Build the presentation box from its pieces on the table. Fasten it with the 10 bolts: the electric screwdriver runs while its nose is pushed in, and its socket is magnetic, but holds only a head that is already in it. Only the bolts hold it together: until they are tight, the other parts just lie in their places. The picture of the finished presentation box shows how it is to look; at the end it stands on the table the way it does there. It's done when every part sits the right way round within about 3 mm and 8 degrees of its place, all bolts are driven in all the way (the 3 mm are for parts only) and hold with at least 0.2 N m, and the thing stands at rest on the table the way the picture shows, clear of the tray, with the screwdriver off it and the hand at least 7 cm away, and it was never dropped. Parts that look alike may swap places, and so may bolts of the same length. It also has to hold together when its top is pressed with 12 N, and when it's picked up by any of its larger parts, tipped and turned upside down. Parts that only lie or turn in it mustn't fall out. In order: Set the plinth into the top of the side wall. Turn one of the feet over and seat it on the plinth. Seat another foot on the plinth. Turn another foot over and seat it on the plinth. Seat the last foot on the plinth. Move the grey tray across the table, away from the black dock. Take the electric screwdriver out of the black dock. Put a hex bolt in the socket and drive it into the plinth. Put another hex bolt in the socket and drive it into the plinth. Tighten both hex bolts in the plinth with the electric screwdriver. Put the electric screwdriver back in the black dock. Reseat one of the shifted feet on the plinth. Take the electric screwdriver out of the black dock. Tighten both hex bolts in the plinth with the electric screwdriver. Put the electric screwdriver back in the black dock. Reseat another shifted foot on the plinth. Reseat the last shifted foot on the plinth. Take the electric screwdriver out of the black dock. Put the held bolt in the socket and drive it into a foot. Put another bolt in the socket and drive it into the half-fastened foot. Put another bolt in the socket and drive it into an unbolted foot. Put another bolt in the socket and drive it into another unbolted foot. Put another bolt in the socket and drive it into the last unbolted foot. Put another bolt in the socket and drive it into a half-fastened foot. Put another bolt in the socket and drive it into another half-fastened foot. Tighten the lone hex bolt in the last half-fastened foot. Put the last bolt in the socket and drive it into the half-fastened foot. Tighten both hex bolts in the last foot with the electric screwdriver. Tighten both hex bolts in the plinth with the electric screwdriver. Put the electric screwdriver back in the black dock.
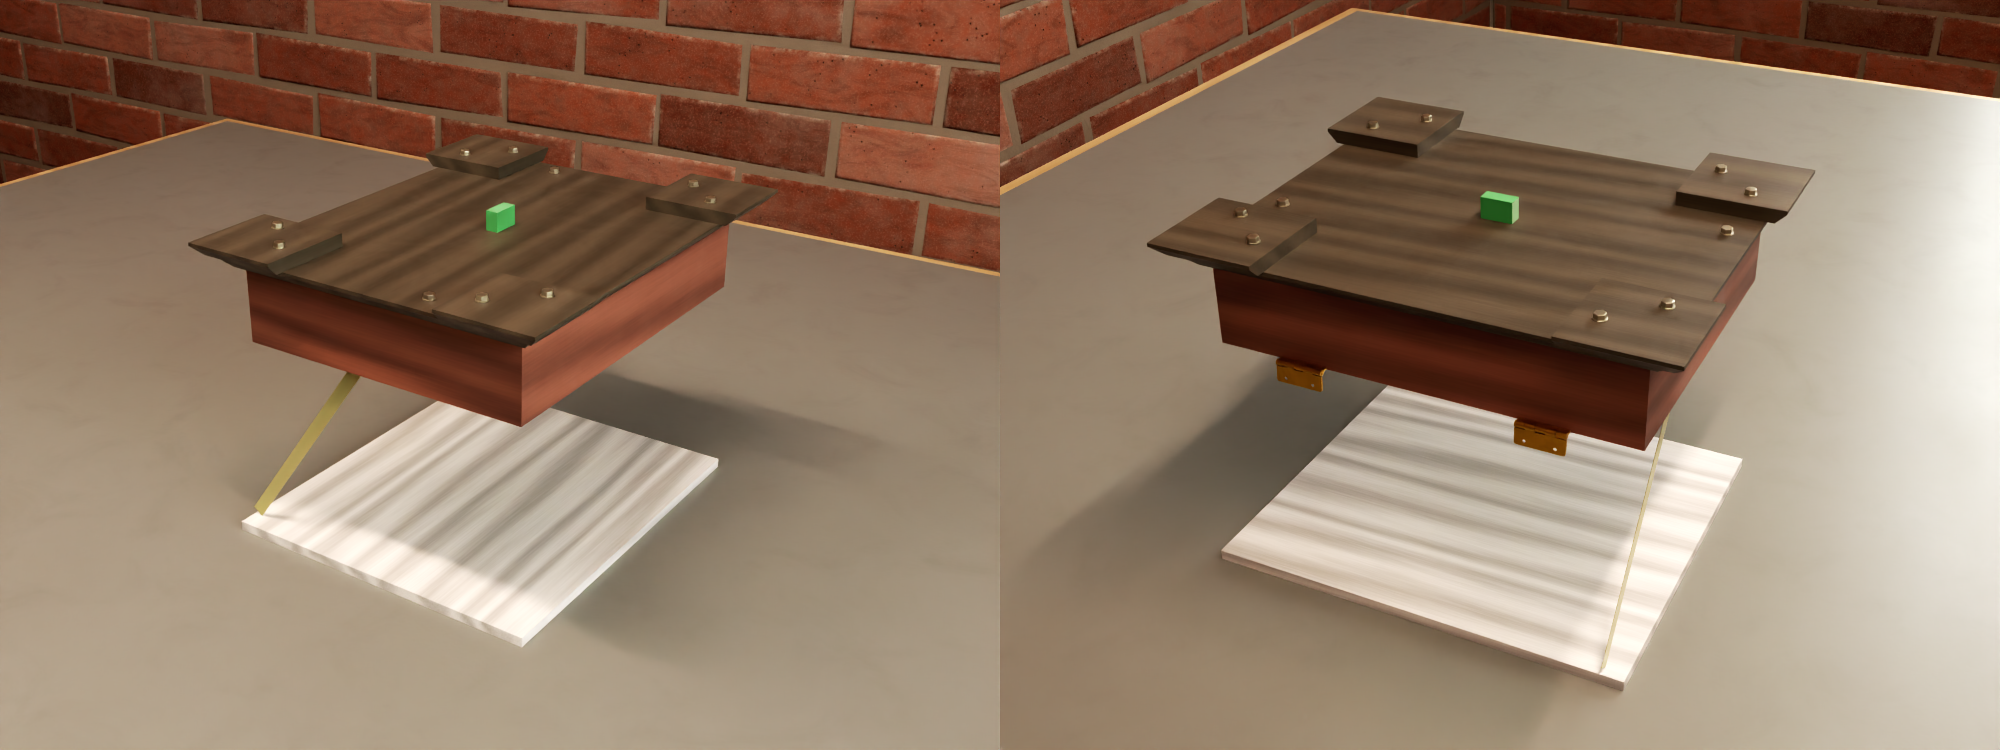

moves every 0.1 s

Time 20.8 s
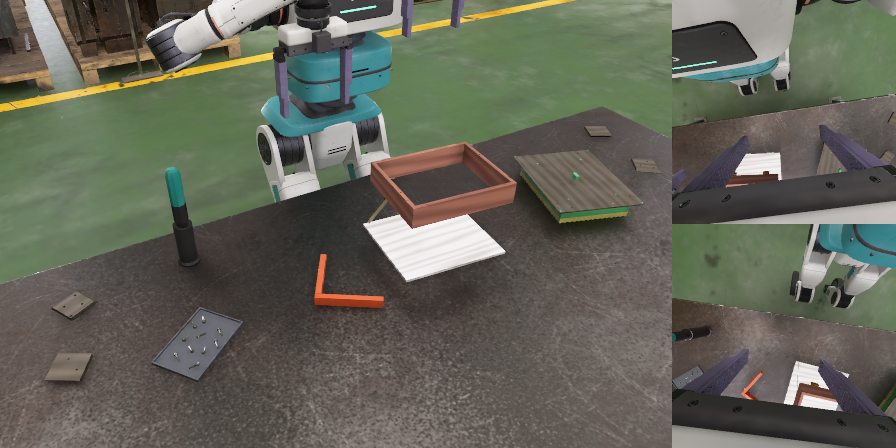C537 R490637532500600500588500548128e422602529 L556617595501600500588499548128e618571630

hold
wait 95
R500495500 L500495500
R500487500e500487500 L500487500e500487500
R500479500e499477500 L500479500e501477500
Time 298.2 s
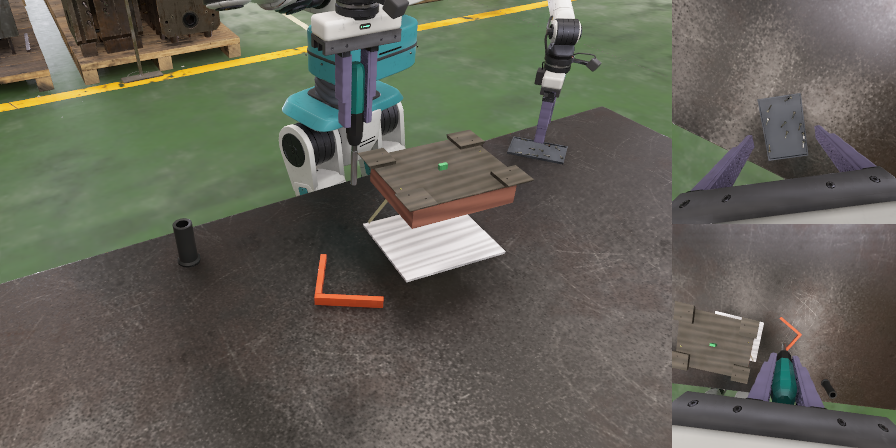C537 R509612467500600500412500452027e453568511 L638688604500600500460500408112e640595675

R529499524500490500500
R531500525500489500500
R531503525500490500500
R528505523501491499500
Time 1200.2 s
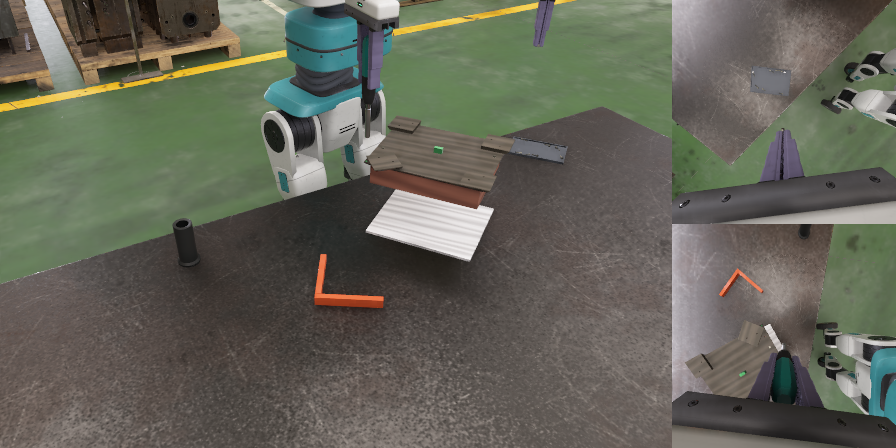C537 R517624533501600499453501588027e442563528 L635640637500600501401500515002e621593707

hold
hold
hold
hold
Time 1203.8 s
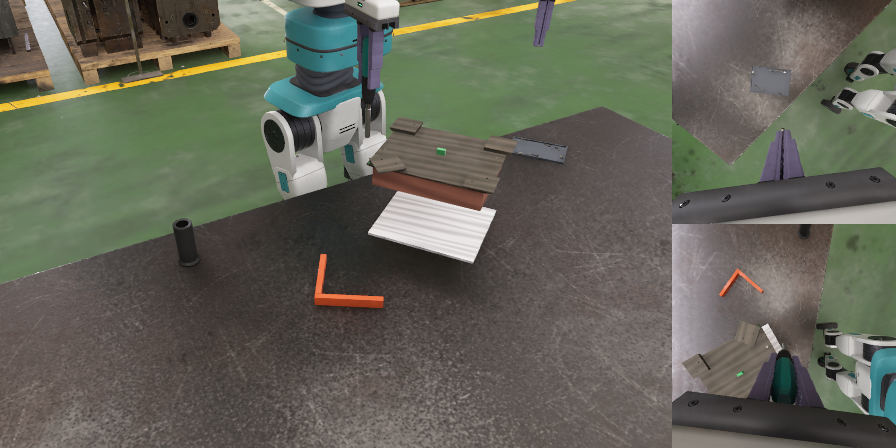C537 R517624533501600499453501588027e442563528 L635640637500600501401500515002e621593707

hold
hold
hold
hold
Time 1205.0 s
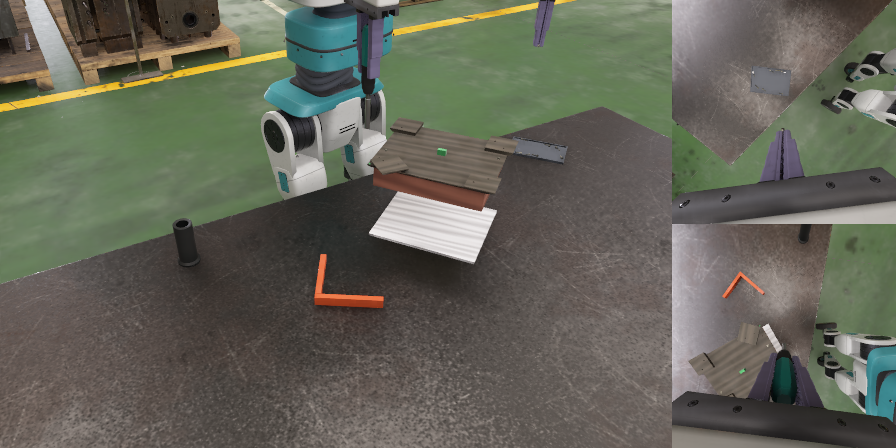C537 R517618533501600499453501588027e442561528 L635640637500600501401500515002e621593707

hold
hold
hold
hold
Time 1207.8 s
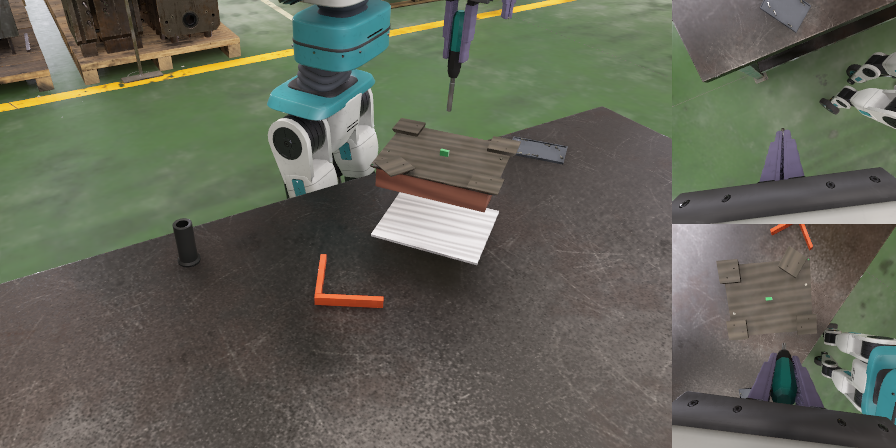C537 R565618554500600500420500559027e498558521 L626640699500600501405500470002e582587758

R493499494500502500500 L504500490501502501500 B500500546
R487499490500504500500 L507499483501504500500 B500500531
R483500486500505500500 L510500477501505500500 B500500515
R480500484500506499500 L511500473500506500500
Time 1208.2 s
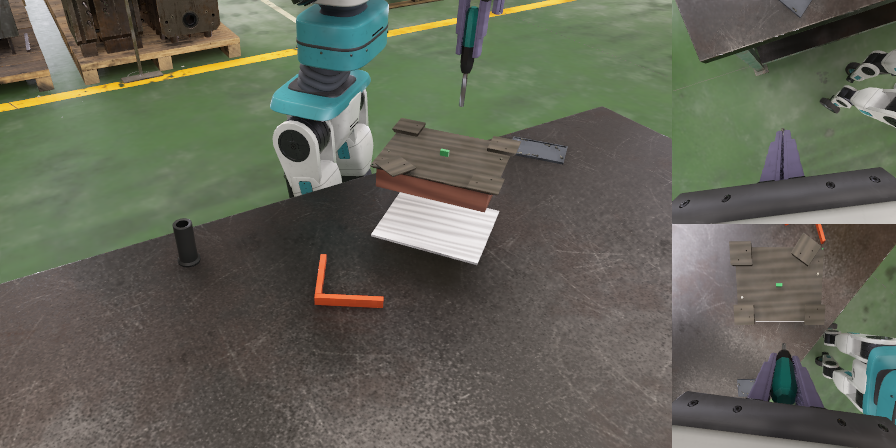C537 R570618557500600499416500555027e506560519 L623640706499600501406500466002e577590761

R482499486500505500500e478502493 L510499475500505500500
R488499491500503501500 L506499483500504499500
R494499496500502501500 L503500493
L502501498
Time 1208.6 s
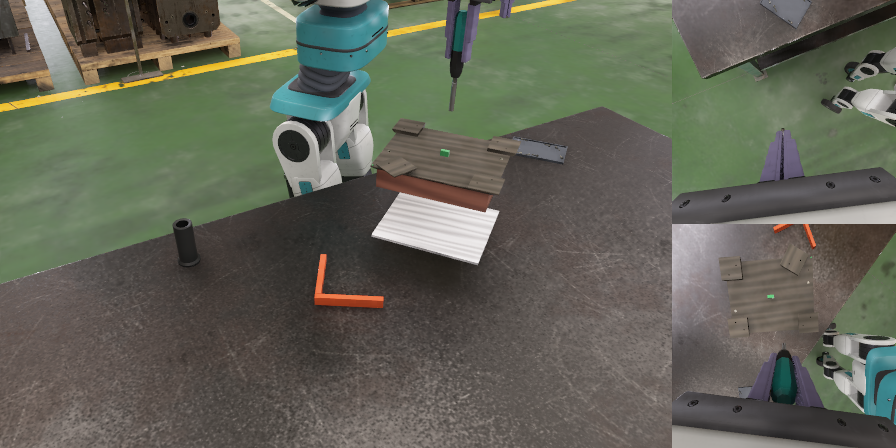C537 R564618553500600500420500560027e499561517 L626640698500600502404500472002e584593755

hold
hold
L499500500
hold
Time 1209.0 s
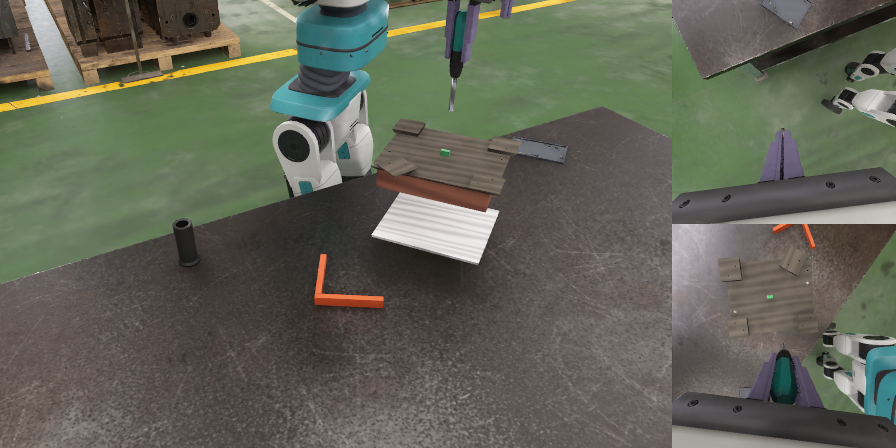C537 R564618553500600500420500560027e499561517 L626640698500600501404500472002e584593755

R499499500 L500500499
R500499500 L500500500
hold
hold
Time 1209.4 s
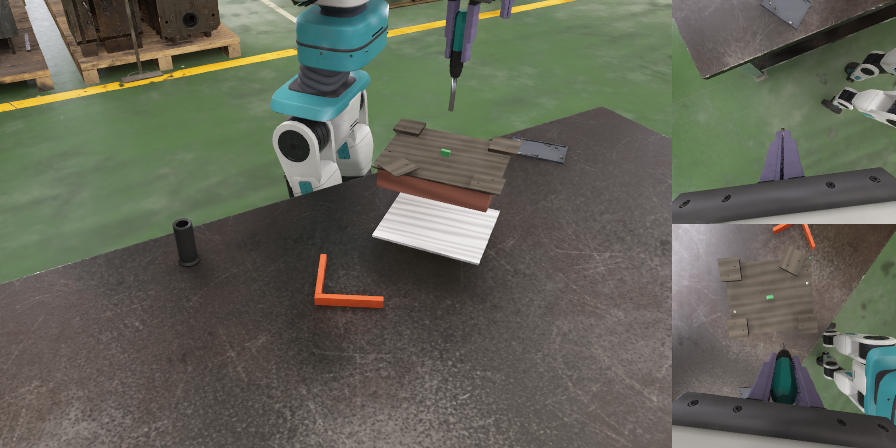C537 R564618553500600500420500560027e499561517 L626640698500600501404500472002e584594755

R501499498
R505500492500502500500
R510501484500504500500
R517501475500505500500
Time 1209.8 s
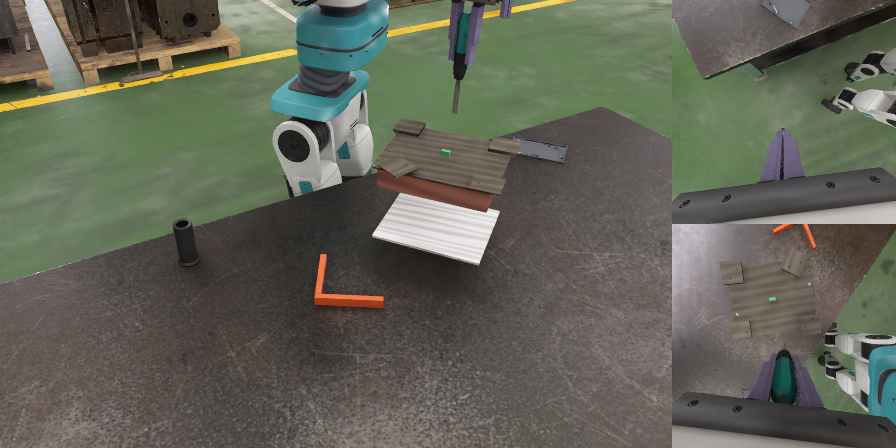C537 R567618549500600500422500562027e500561517 L626640698500600501404500472002e584594755

R522500467500507500500
R525499464499508500500
R525499465499508499500
R525500466499507499500
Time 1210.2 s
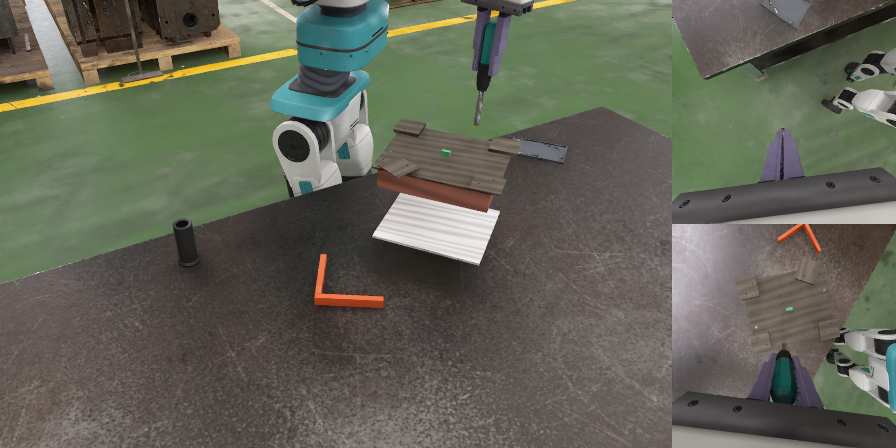C537 R577618534499600500429499571027e505562518 L626640698500600501404500472002e584594755

R524501467500507499500
R524502467499507499500
R520504471499506499500
R513509481499504499500
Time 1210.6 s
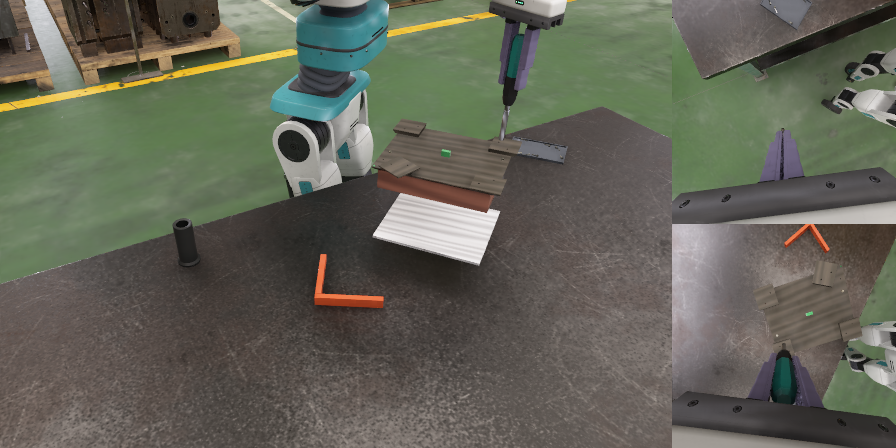C537 R587620520500600501437499577027e513564521 L626640698500600501404500472002e584593755

R507512490
R503510496499501500500
R500507499
hold
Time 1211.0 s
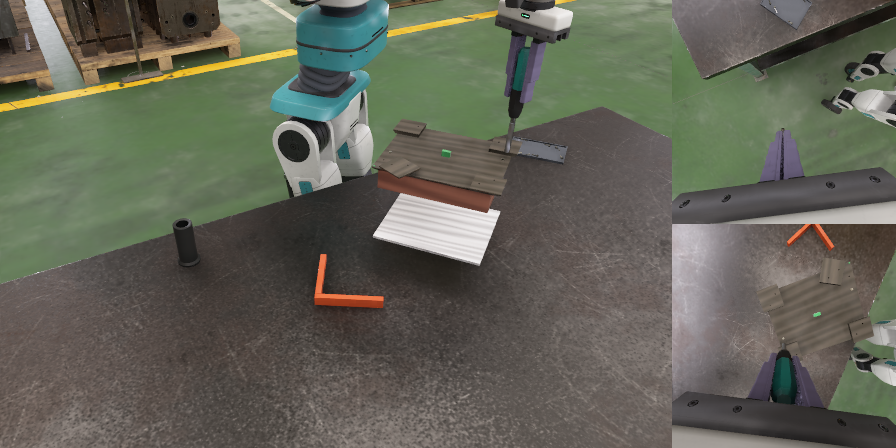C537 R589624517500600500438500579027e514566521 L626640698500600501404500472002e584594755

hold
hold
hold
hold
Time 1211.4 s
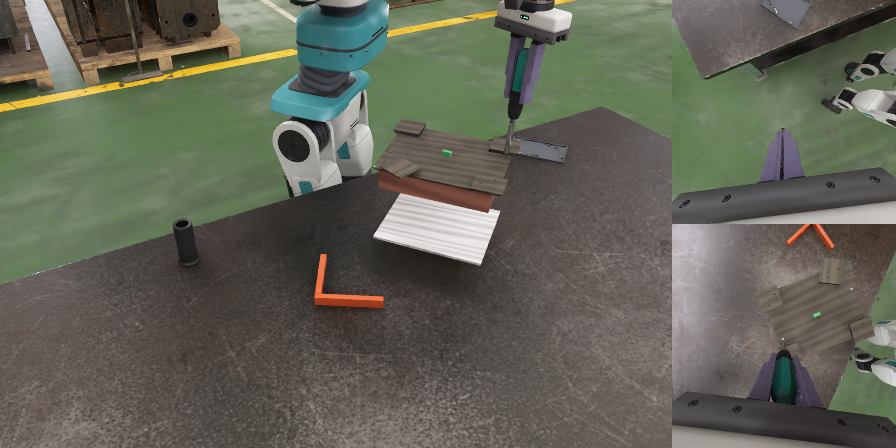C537 R589625517500600500438500579027e514566521 L626640698500600501404500472002e584594755

hold
R500499500
R500500499
R500501498
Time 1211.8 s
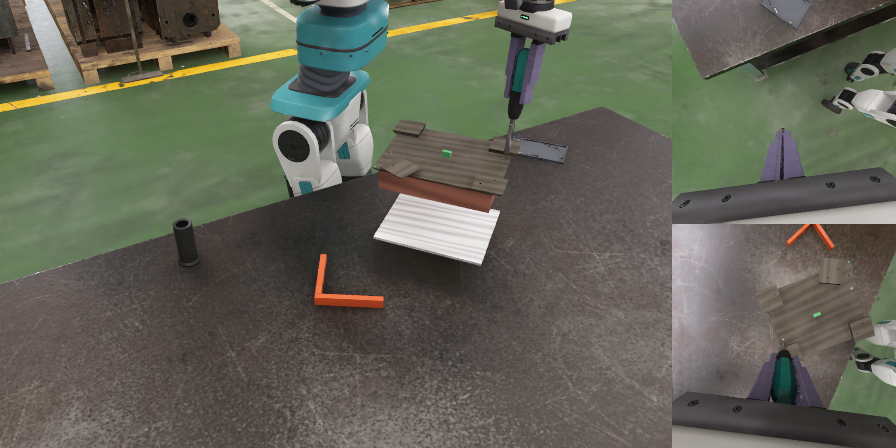C537 R589625517500600500438500579027e514566521 L626640698500600501404500472002e584594755

R500502497
R500501496
hold
hold
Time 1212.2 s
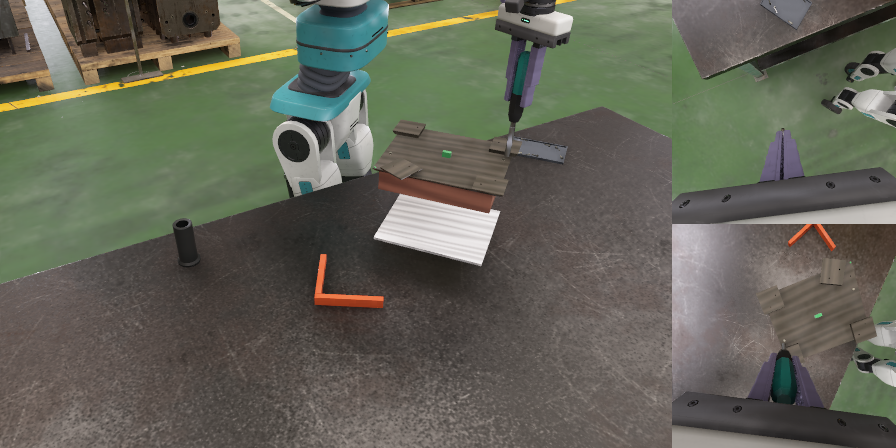C537 R589626516500600500438500579027e514566521 L626640698500600501404500472002e584594755

hold
hold
hold
hold
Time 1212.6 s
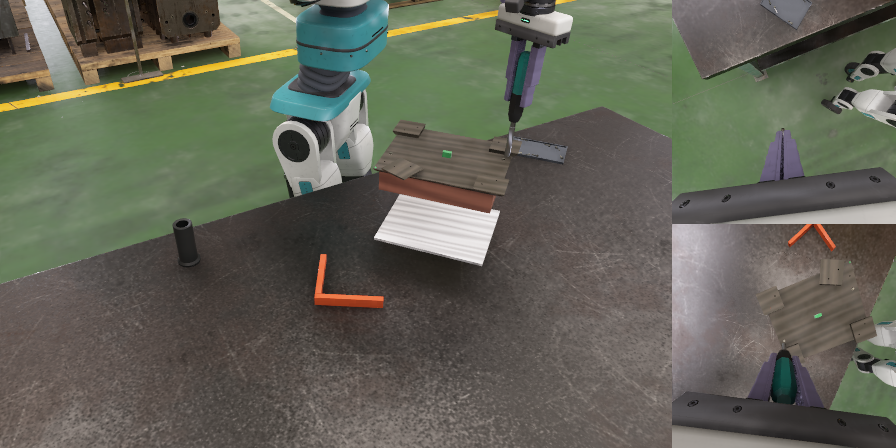C537 R589626516500600500438500579027e514566521 L626640698500600501404500472002e584594755

R499499500
R496500497
R494500495
R496501496
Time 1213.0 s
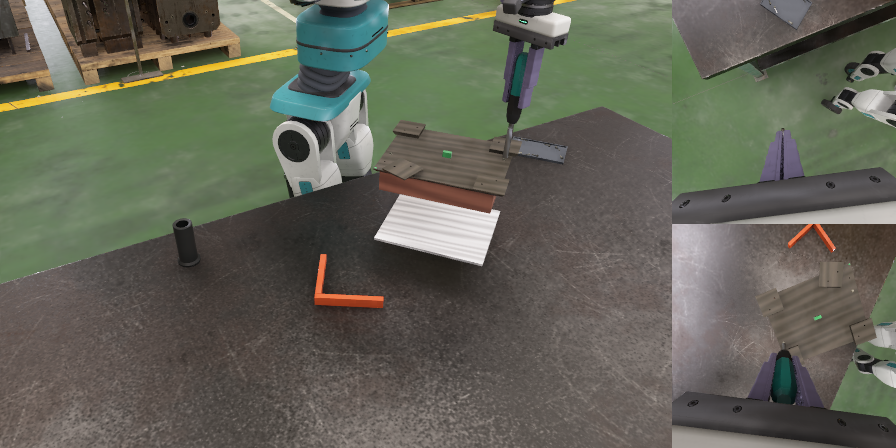C537 R587626514500600500438500579027e513566520 L626640698500600501404500472002e584594755

R499502499
R500504500
R500506500
R500507500
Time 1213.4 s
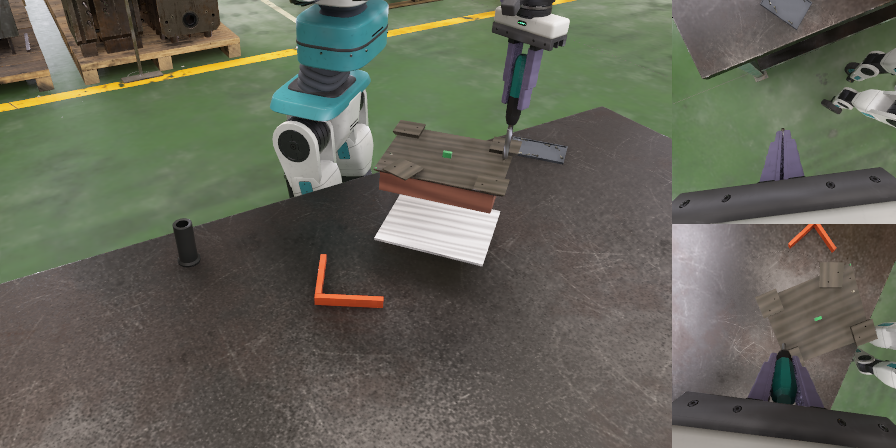C537 R587627514500600499438501579027e513567520 L626640698500600501404500472002e584593755

hold
hold
R499504500
hold
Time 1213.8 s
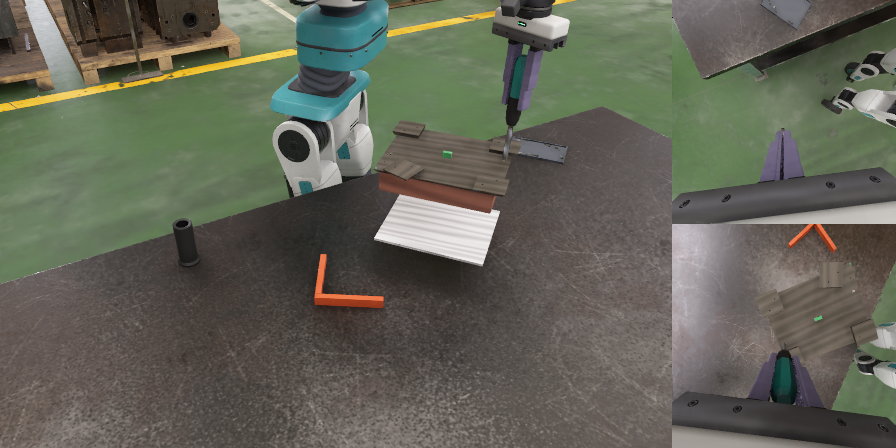C537 R587627514500600499438501579027e513567520 L626640698500600501404500472002e584594755

R499503500
R500504499
R501504498
R501505500
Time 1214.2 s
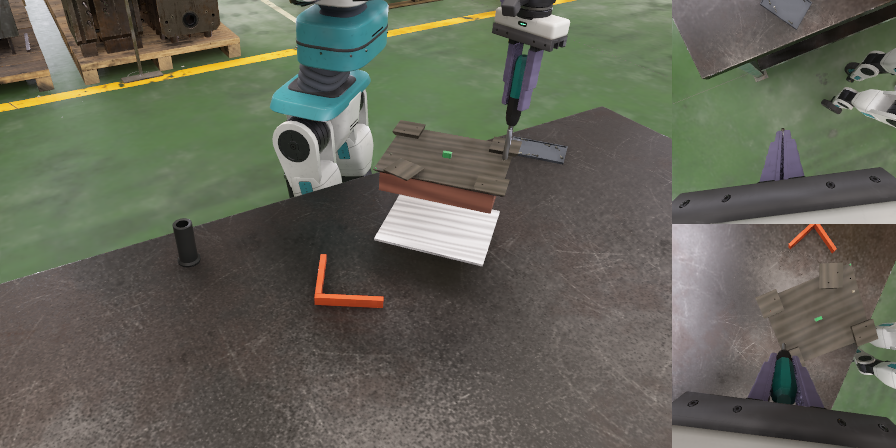C537 R587627514500600499438501579027e513567520 L626640698500600501404500472002e584594755

R501505502e500498500
R499504502
R498503502
R498502501
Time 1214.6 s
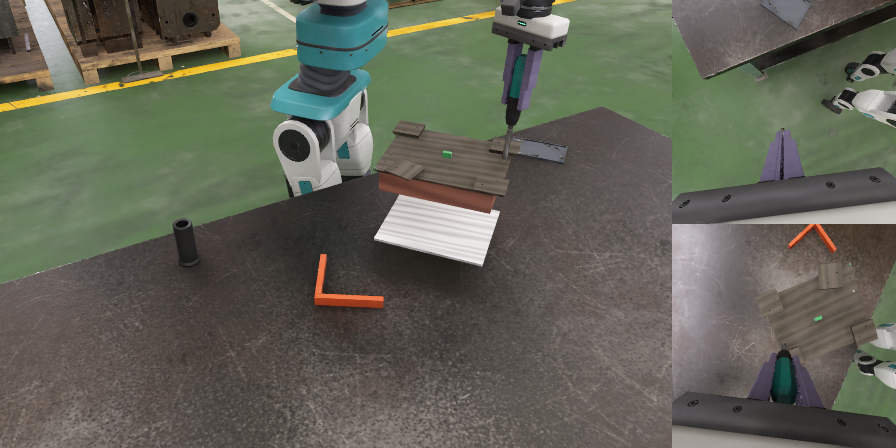C537 R587627514500600499438501579027e513566520 L626640698500600501404500472002e584593756

R500501500
R500501499
hold
hold
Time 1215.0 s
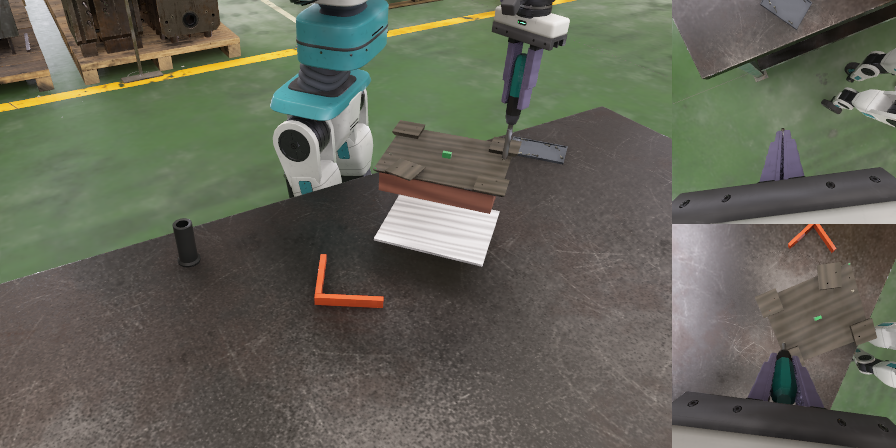C537 R587626514500600500438500579027e513566520 L626640698500600501404500472002e584593756

hold
hold
hold
R500501501
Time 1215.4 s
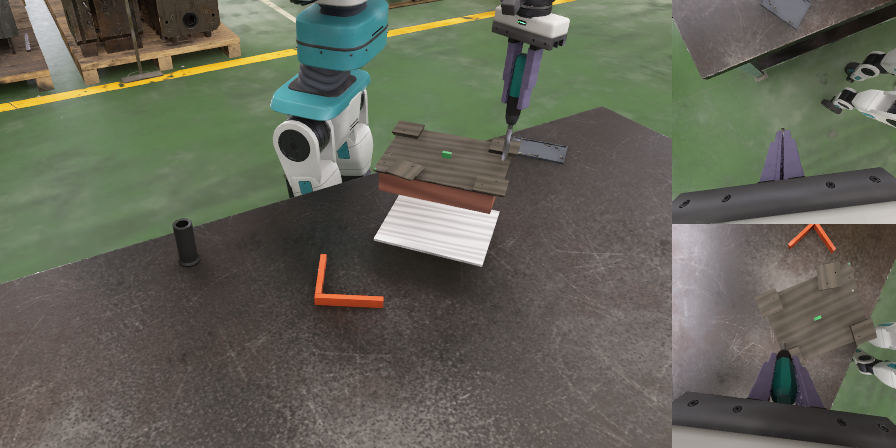C537 R587626514500600499438500579027e513566520 L626640698500600501404500472002e584593756

R500499500
R500497501
R502495502
R504495504
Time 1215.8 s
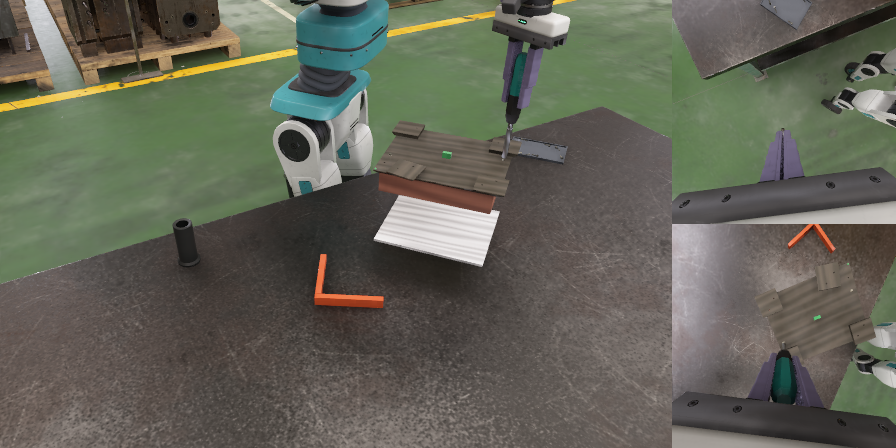C537 R587625515500600500438500579027e513565520 L626640698500600501404500472002e584593756

R505498505
R504500504
R502500502
hold
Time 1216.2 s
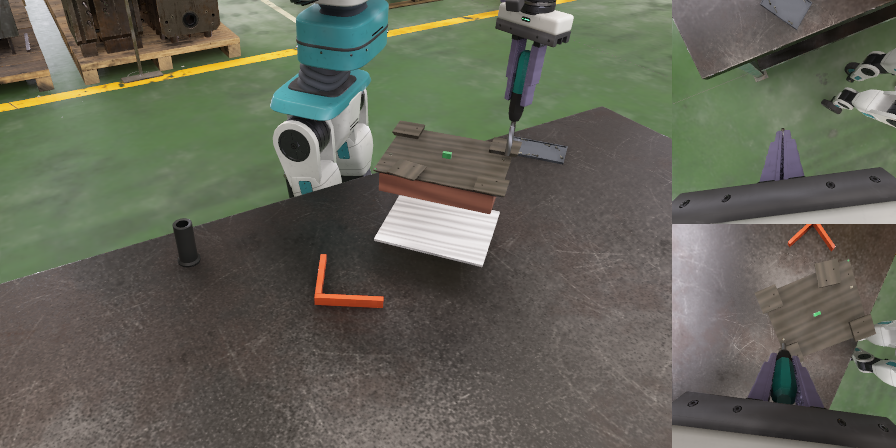C537 R589625516500600500438500579027e515565521 L626640698500600501404500472002e584593756

hold
hold
hold
hold
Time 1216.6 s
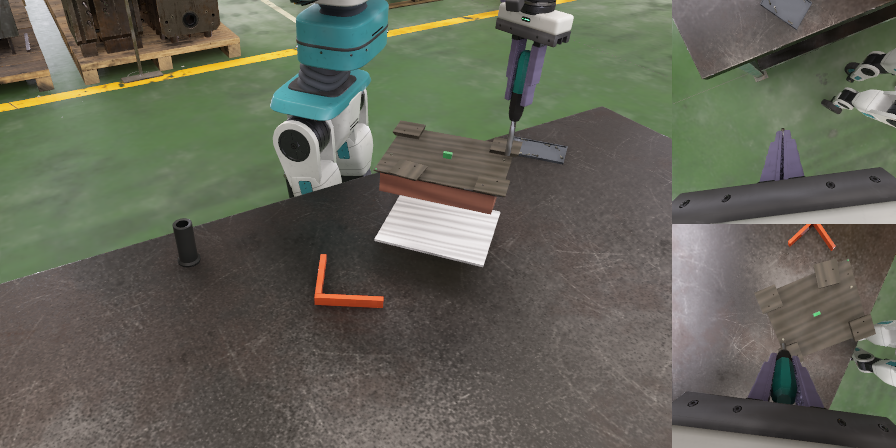C537 R589625516500600500438500579027e515565521 L626640698500600501404500472002e584593756

R498500497
R495500492
R495501492
R497501496
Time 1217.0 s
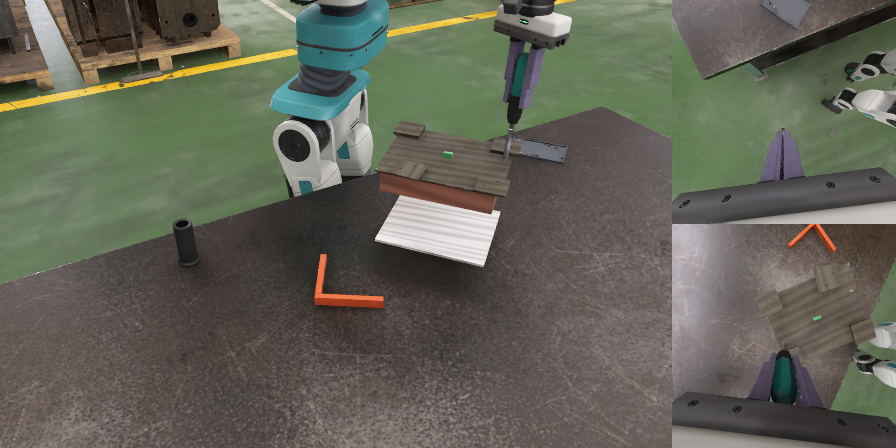C537 R587626514500600500438500579027e513566520 L626640698500600501404500472002e584593756

R499503499
R500504500
R500505500
R500505500
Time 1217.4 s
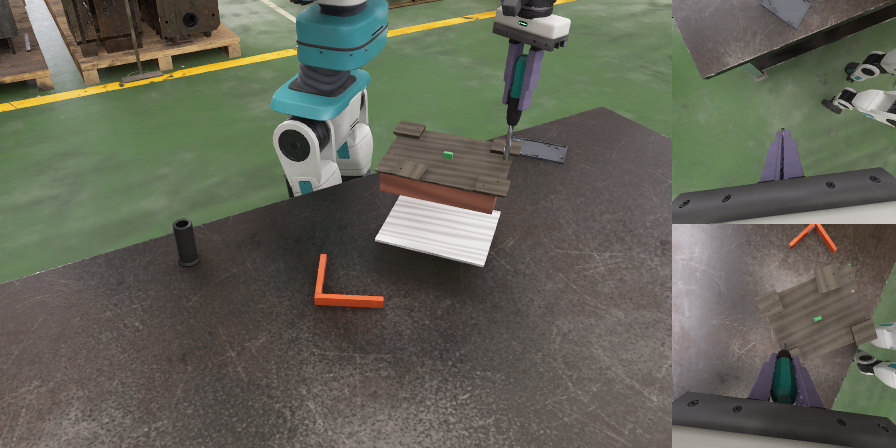C537 R587626513500600499438501579027e513566520 L626640698500600501404500472002e584593756

hold
R499504500
hold
hold
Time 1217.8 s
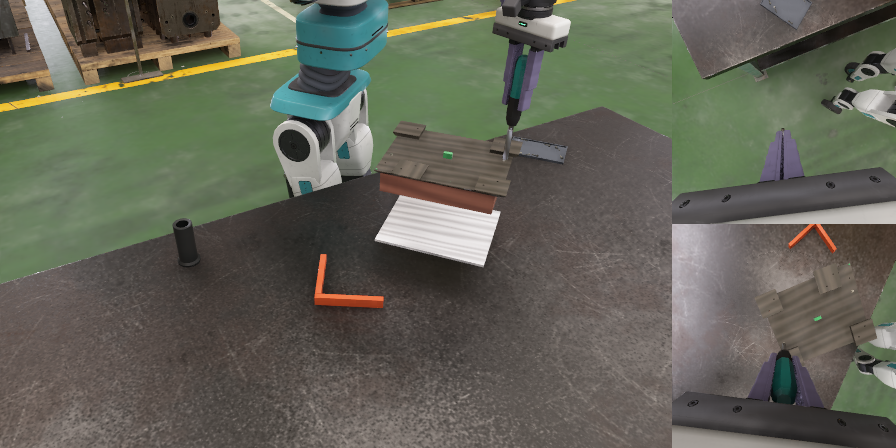C537 R587627514500600500438500579027e513566520 L626640698500600501404500472002e584593756

hold
R500504500
R500504501
R498505501
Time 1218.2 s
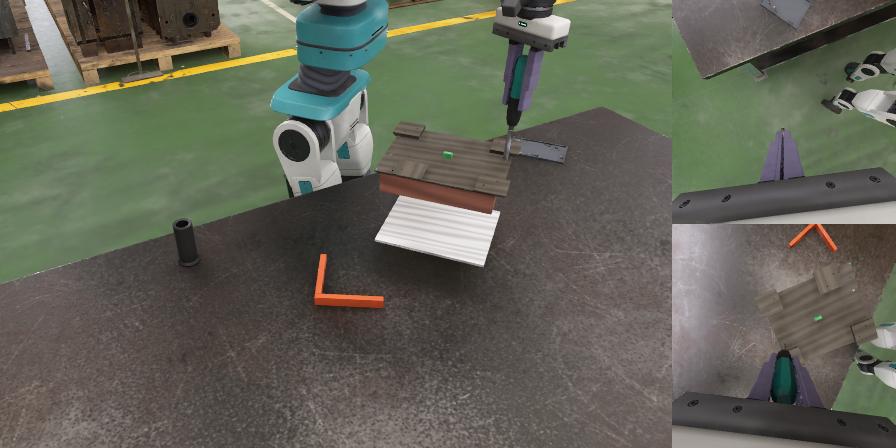C537 R587627514500600499438501579027e513566520 L626640698500600501404500472002e584593756

hold
R499504498
R500503498
R500501500
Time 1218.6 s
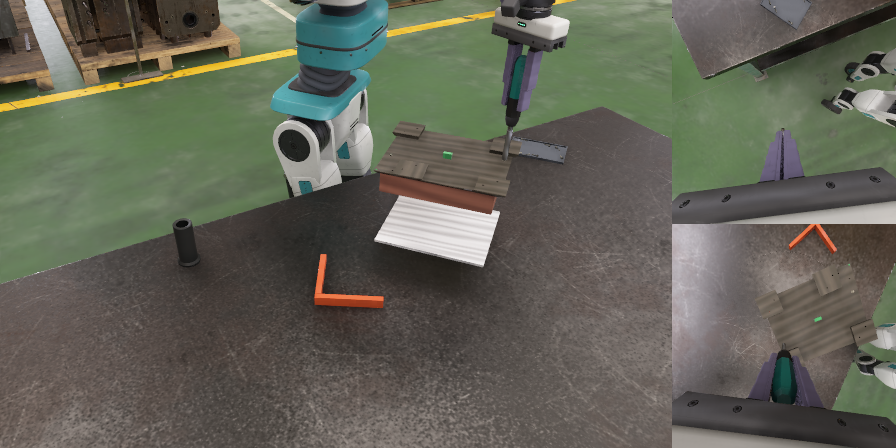C537 R587627513500600499438501579027e513566520 L626640698500600501404500472002e584593756

R500500500
R500500500
hold
hold
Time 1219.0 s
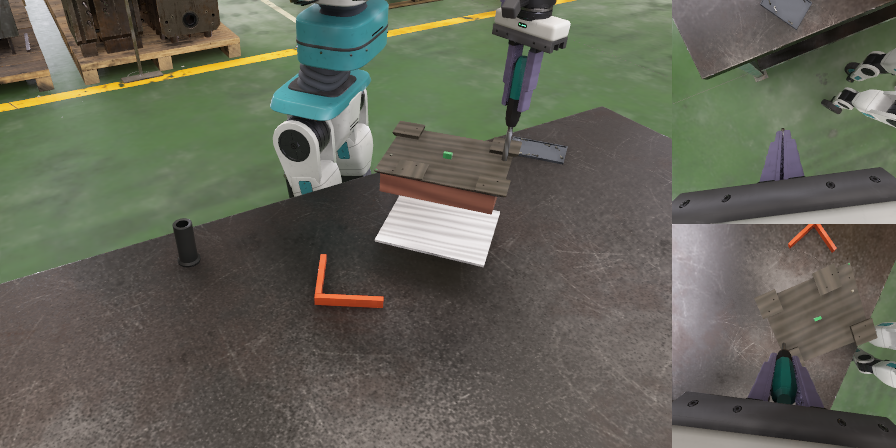C537 R587627513500600500439500579027e513566520 L626640698500600501404500472002e584593756

hold
hold
hold
hold
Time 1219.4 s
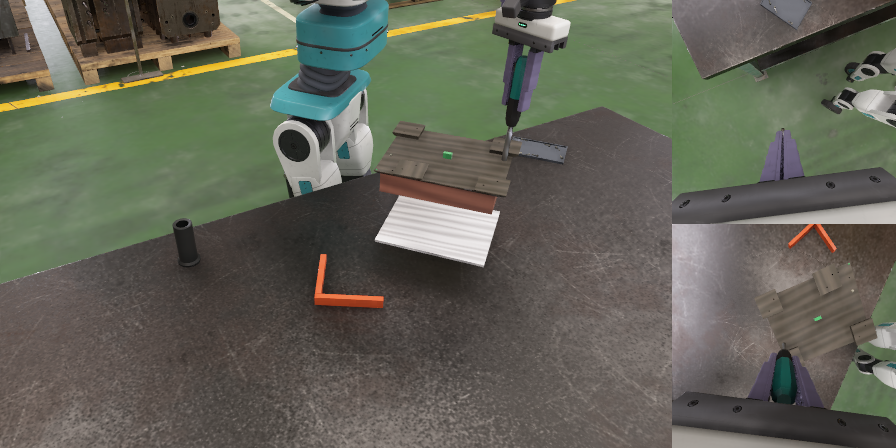C537 R587627513500600500438500579027e513566520 L626640698500600501404500472002e584593756

R500501499
R500502498
R500503499500500500500
R499503500500490500500
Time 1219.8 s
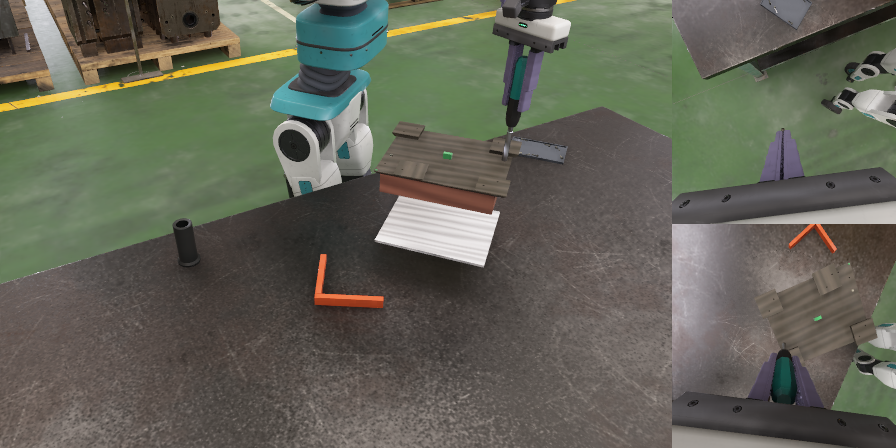C537 R587627513500600500438500579027e513566520 L626640698500600501404500472002e584593756

R499503500500470500500
R499503500500455500500
R500502500499450501500
R499503500499449500500
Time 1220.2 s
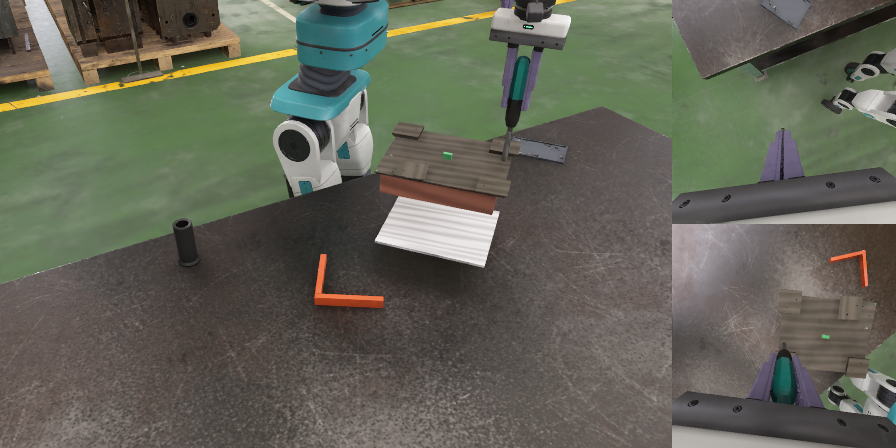C537 R587627513500600500405500531026e512568519 L626640698500600501404500472002e584593756

R499502499500449500500
R499504500499448499500e497501499
R499502499501449499500
R500502499500449500500
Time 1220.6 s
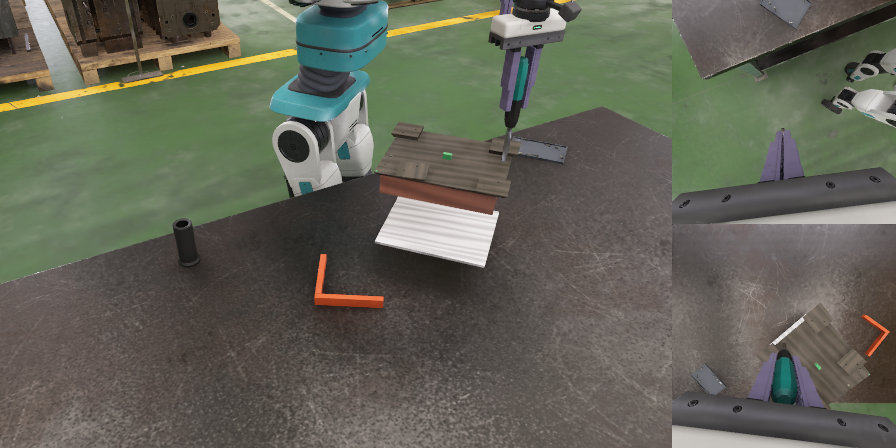C537 R586627513500600500410500456027e512568519 L626640698500600501404500472002e584594755

R500502499500449500500
R499501499500449501500
R500503499500449499500
R500503499500449498500
